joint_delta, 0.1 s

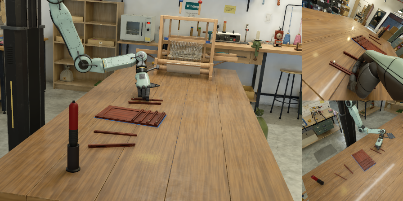R joints -30 17 86 -39 -102 97, 591 147 -2, 13 4 -99, 30 -95 0, 0, tips 22 44 128, 25 70 131, 8 54 76, -13 52 67. Torso joints 610. Base. Camera 1140 -1741 566, -26 93 -28, 96 29 7

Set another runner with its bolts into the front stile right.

R500500501500499499501t500506498i501494497m500500501r500500500 B500500500
